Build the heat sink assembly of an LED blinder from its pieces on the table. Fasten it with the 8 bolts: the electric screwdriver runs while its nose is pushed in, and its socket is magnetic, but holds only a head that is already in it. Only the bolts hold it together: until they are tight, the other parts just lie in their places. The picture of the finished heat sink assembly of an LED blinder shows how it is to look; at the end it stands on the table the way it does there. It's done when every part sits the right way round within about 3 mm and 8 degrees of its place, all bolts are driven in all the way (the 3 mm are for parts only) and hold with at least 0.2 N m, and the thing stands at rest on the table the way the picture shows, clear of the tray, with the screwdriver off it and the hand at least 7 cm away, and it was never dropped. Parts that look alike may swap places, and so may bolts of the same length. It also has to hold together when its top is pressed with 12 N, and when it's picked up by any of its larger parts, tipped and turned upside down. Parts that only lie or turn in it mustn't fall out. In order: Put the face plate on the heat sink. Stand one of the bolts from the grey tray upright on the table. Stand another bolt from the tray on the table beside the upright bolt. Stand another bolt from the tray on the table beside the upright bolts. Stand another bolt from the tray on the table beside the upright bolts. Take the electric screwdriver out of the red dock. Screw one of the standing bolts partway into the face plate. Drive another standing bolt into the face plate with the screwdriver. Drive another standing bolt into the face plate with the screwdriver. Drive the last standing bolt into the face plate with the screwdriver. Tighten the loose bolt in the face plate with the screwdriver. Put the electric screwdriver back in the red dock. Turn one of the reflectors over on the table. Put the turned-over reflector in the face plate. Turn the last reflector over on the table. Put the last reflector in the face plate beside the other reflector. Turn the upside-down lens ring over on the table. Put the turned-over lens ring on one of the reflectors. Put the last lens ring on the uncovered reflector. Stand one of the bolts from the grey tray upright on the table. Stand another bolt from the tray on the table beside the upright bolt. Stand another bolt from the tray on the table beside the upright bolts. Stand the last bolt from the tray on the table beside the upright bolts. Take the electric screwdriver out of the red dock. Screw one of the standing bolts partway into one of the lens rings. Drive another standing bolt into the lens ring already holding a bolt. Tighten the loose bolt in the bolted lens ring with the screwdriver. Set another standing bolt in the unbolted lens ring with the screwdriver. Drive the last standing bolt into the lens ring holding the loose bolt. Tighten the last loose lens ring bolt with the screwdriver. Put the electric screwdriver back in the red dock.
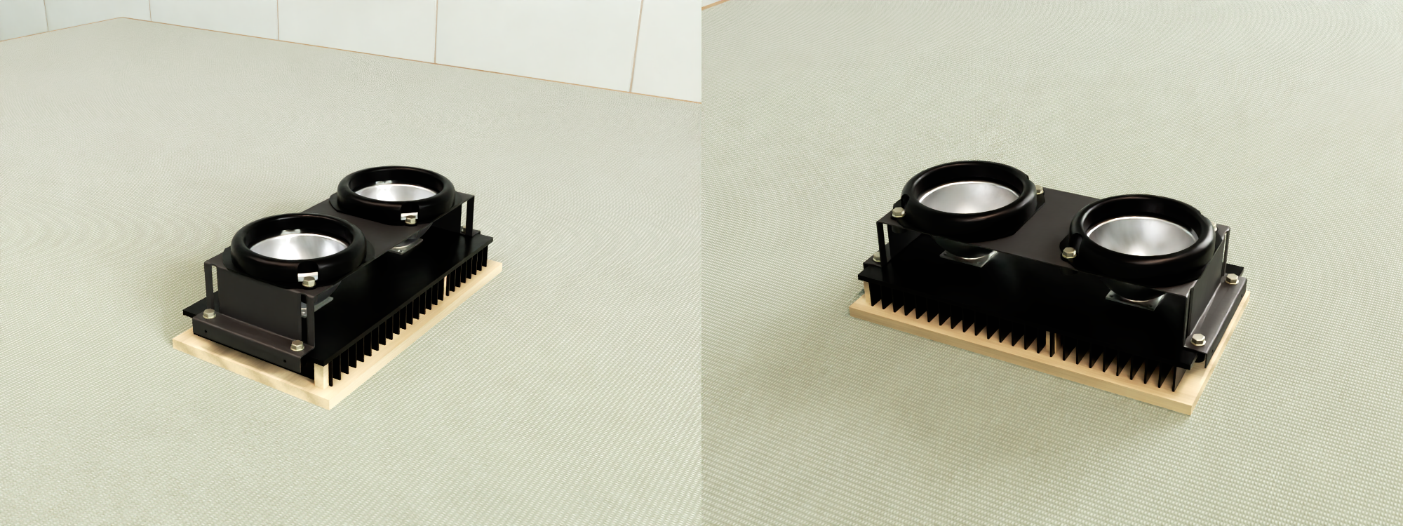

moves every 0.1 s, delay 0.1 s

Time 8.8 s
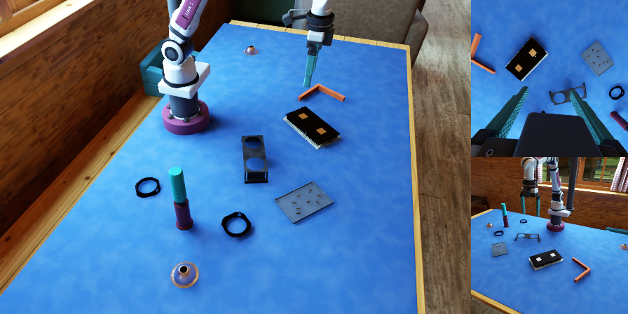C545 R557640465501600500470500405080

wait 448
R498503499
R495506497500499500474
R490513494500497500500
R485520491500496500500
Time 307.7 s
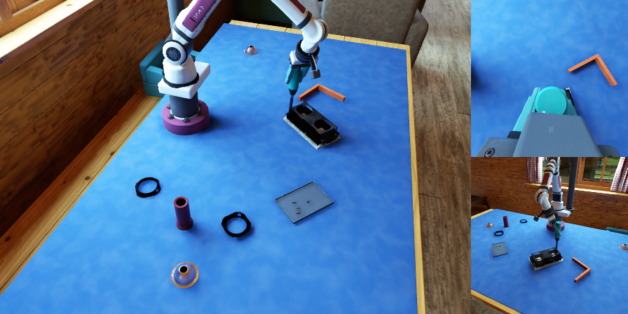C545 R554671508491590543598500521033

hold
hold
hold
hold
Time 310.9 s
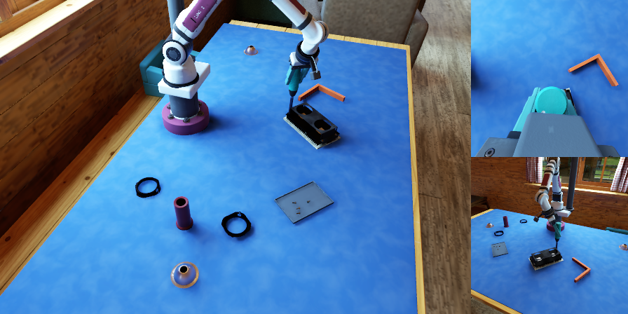C545 R554672508491590543598500521033

hold
hold
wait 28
R500501501
R500500501
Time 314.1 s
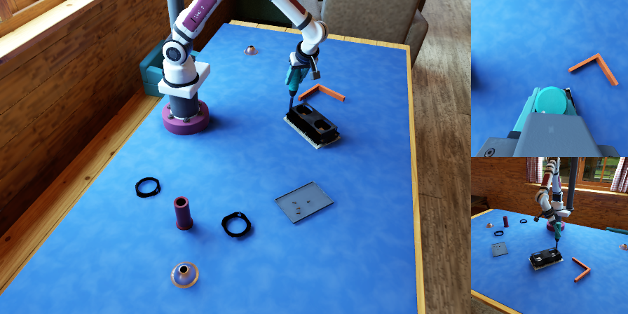C545 R554672508491590543598500521033

hold
R499501501
R499501501
R499501501500500500500
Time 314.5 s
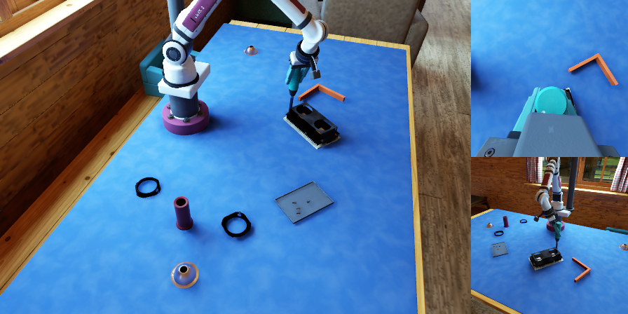C545 R554671508491590543598500521033

R498501502499500499500
R497502503498500499500
R497502505497500498500
R497502505497500498500
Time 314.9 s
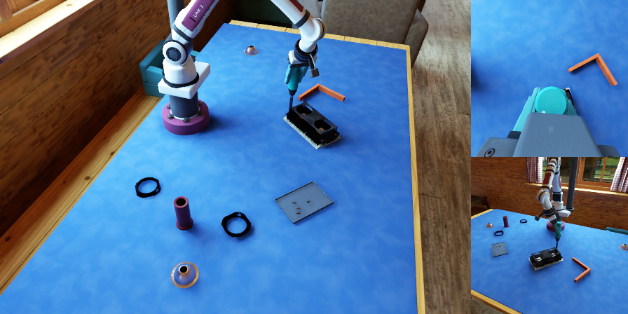C545 R553671509493591540598498521033

R496502506496500498500
R496502506496500497500
R496502507495500497500
R496502507495500497500
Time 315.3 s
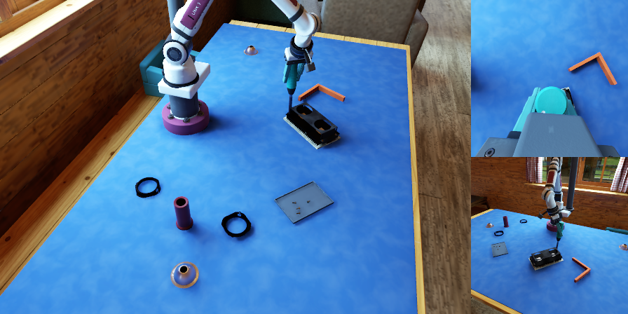C545 R552672511497594534598495520033

R495503507495499497500
R495503507495499497500
R496503507495500497500
R496503507495500497500
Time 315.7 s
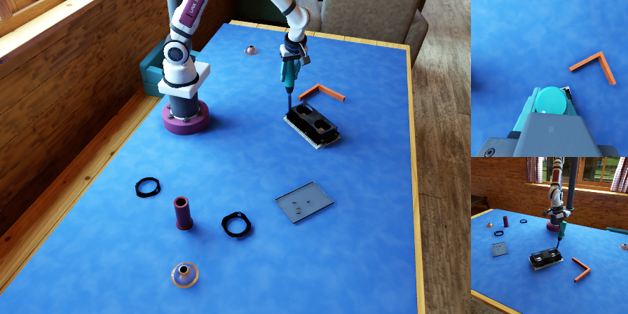C545 R550672514503597525597492521033

R496503507495500497500
R496503507496499497500
R496503506496499497500
R497502506497499498500
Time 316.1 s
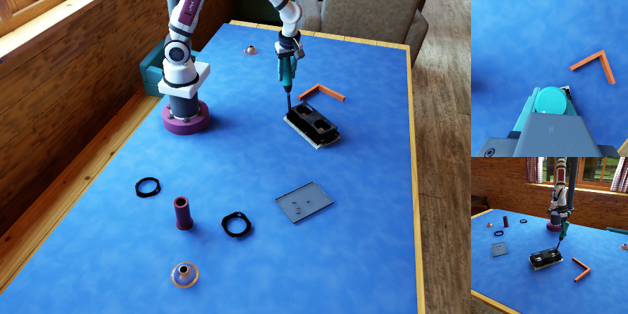C545 R549673516508598516597489522033

R498502504499500499500
R498502503500500499500
R498502503500500499500
hold
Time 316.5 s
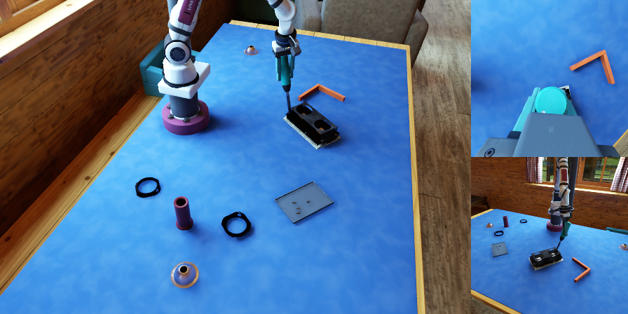C545 R548674517511599512596487523033

hold
hold
R500500501
R499499501
hold
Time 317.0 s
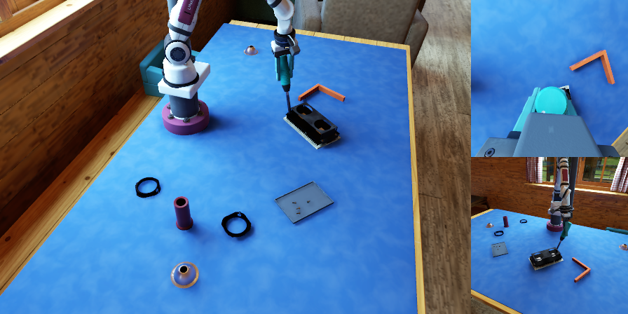C545 R548674518511599511596487523033

R499498501
hold
R500497501
R499496502
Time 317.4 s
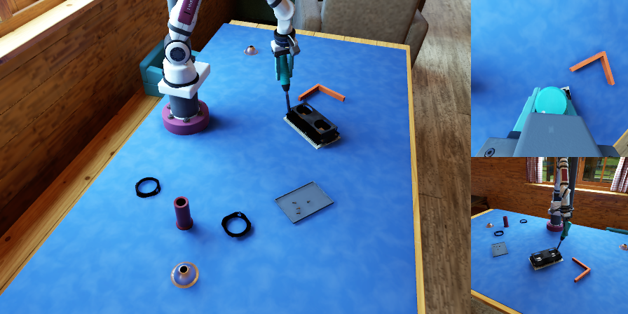C545 R547674518510599513597487523033

R499496503
R499498505
R499499505
hold
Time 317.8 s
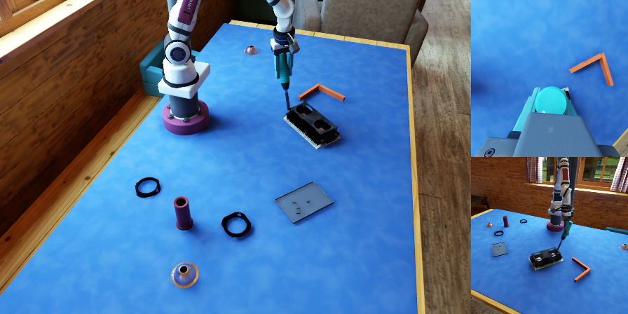C545 R547673520510599512597487523033

hold
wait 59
R499496501
R499490502
R499484501500501500500
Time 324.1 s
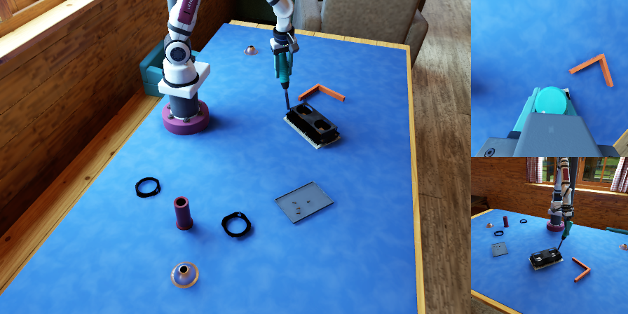C545 R547672520510599513597487523033

R500480499500503500500
R503482492500507500500
R506488483500512499500
R508493472501517499500
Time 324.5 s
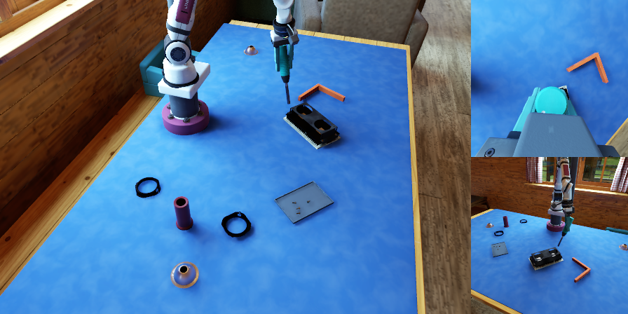C545 R547665518511599512598487516033

R510495463501522499500
R511494456501527499500
R509493452500529498500
R507492449500529498500
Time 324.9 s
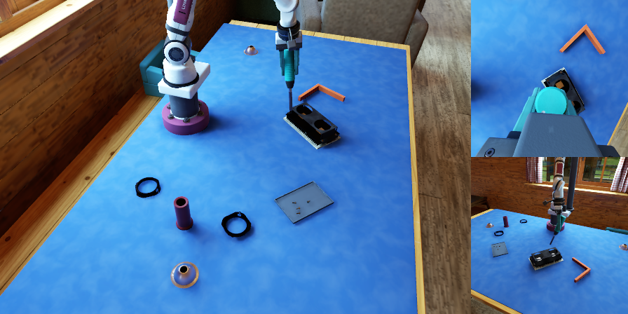C545 R551663502516598510597486482033

R505492447501530498500
R502492447501530498500
R499492448500529498500
R496492447500529498500
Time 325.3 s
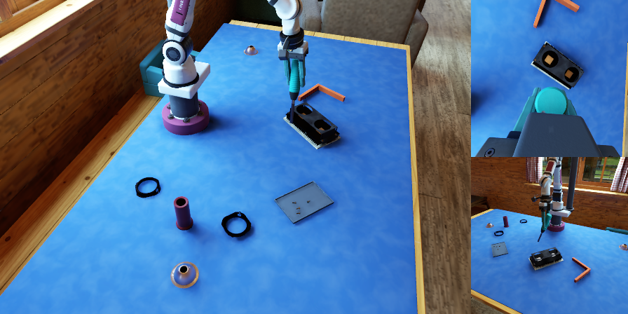C545 R553660481522597504581484443033

R492492446500530497500
R488493446500530497500
R485493447501530497500
R482493447501530497500
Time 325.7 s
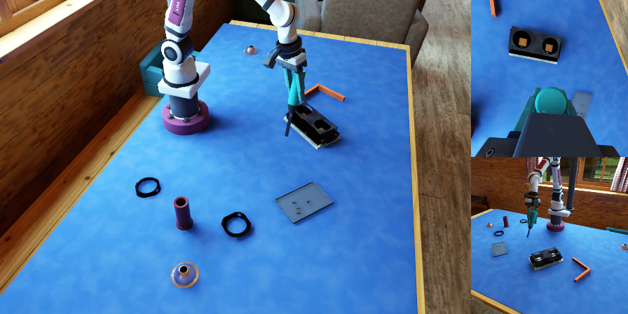C545 R549657459526596496550483415033

R480492447500530497500
R477491448500529497500
R474491449500529497500
R471492450500530497500
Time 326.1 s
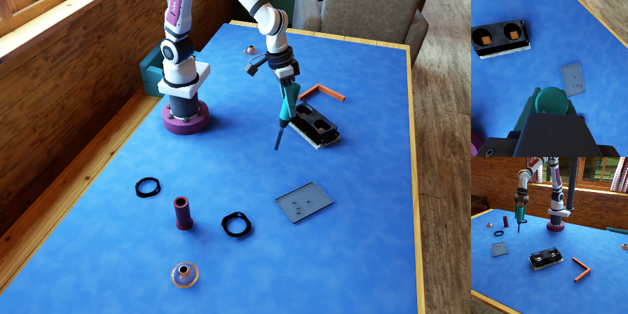C545 R540654438527595487509484402033

R467492453500530497500
R463491456500530496500
R461491457500529496500
R459491458500529496500
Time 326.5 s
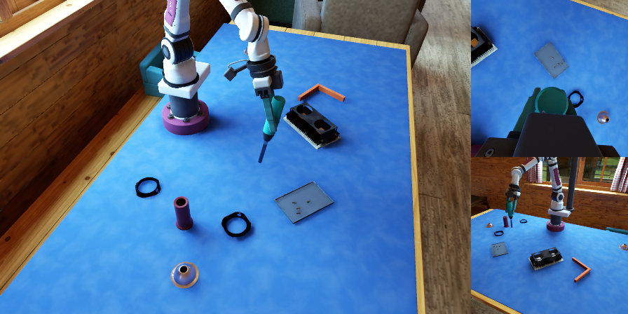C545 R526650419525594477467486407033

R457491460500529496500
R455491462499530496500
R452493462499530496500
R449493465499529496500
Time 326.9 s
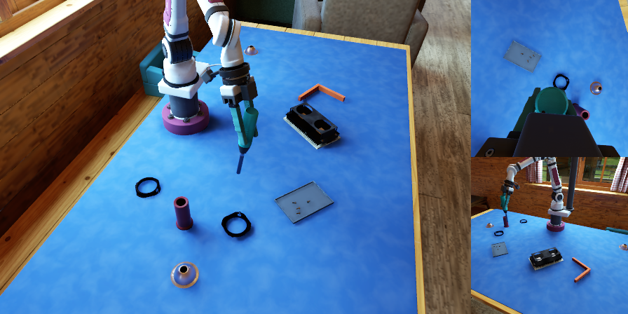C545 R509647402520593468431490428033

R448492469498529496500
R447491473498529496500
R446492476498528496500
R450498481498524496500
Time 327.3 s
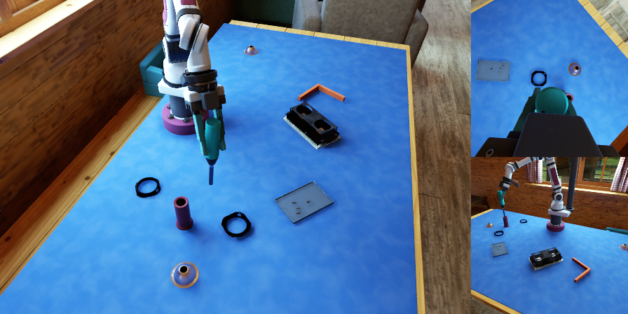C545 R487644390512591460408496462033

R459508487498520497500
R470520492499515498500
R481532495499509499500
R489540497500505500500
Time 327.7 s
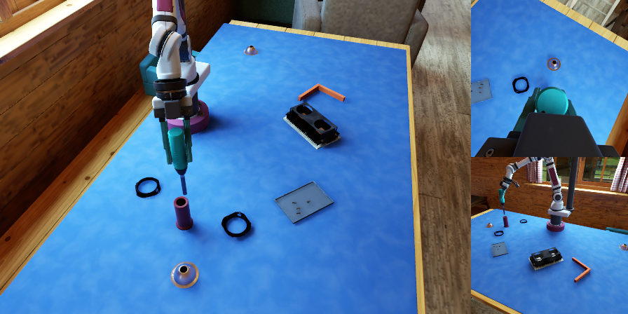C545 R472649384505590456401500487033

R495543500
R499541501
R500536501
R500528500
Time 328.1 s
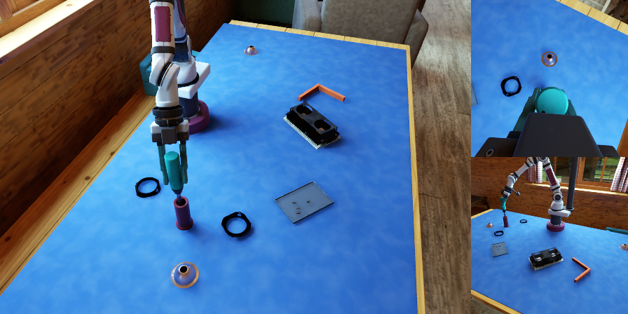C545 R470667384504590456400500490033

R500521500
R501514501
R501509501
R501510502
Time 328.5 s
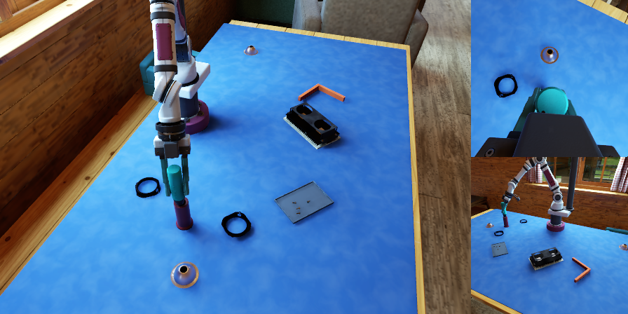C545 R470673384504589455400499490033

hold
R501510501
hold
hold
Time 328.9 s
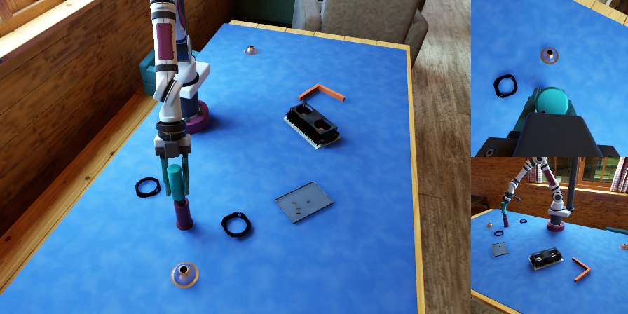C545 R470673384504589455400499490033

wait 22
R502511502
R502513502
R503514502
R499500500501500499500
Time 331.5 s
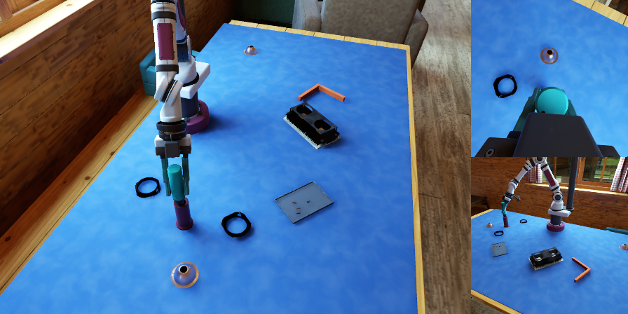C545 R470673384503589455400499490033

hold
hold
hold
hold
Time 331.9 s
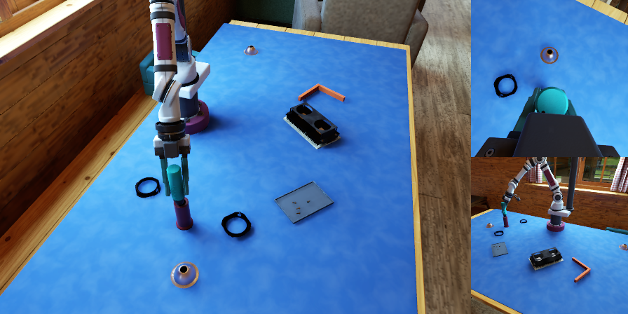C545 R470673384504589455400500490033

hold
R500500500500500500521
R500501500501500500500
hold
hold
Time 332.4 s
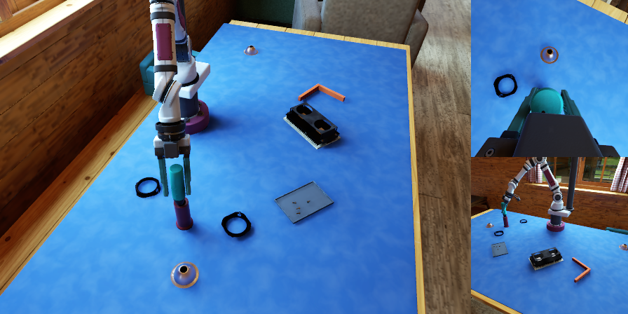C545 R470674384504590456400500490054

hold
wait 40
R500497501
R500490503
R500479506
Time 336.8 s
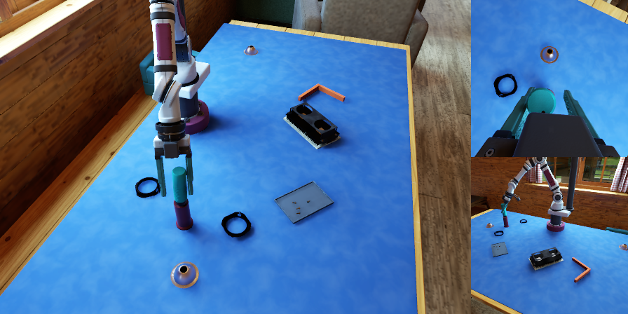C545 R470673384504590456400500490054

R500467510
R499459513500499501500
R498454513501498502500
R498455509502496505500
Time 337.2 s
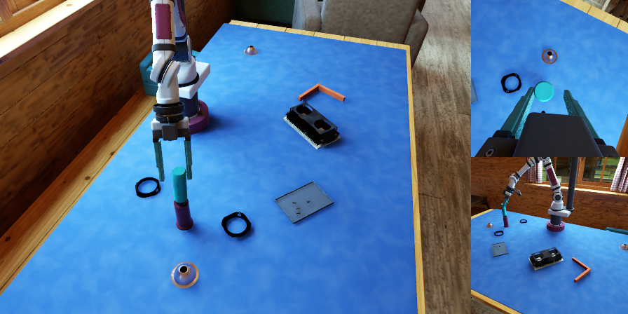C545 R469658389504590456401499489054

R499461503504492508500
R500470496506489512509
R501478489507485517500
R501486485507483520500
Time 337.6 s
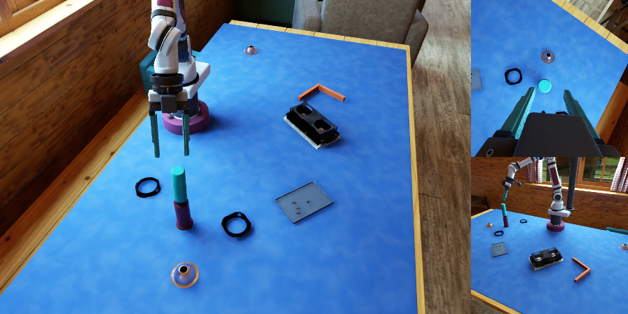C545 R469643389496592461404486477063

R501492484508482520500
R501496483508481521500
R501499483508481521500
R500503482507481521500
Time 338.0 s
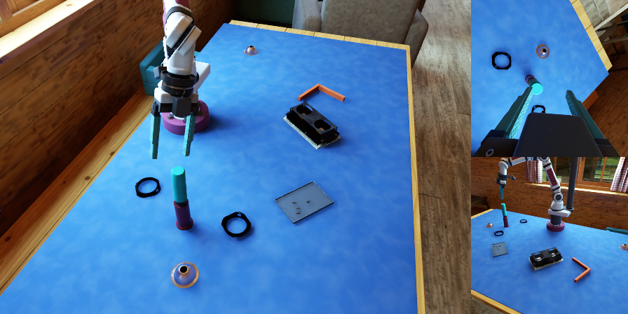C545 R469640382478593469421464449063

R500506482507481521500
R500509482507482521500
R501512482507482521500
R501514482507481521500
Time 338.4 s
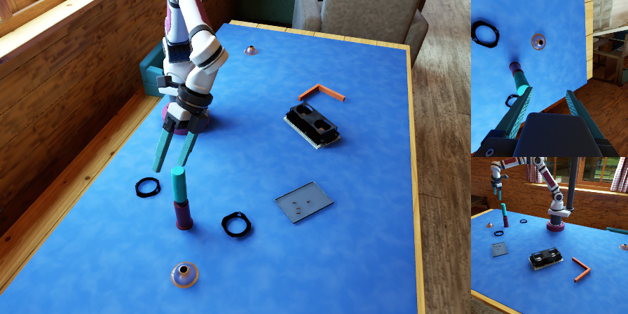C545 R469643375459586471451452427063

R501515482508481521500
R501517482508481520500
R501518481507481520500
R501520480507481521500
